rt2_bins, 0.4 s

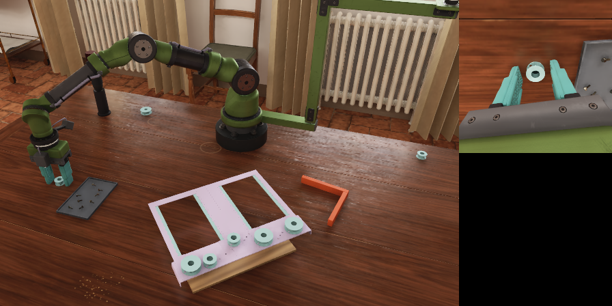R 397 -410 774, 0 0 -100, -18 98 0, 47. Camera 1028 359 1478, -76 -30 -58, -35 93 -1

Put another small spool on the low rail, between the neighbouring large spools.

0 128 128 128 128 128 128 144
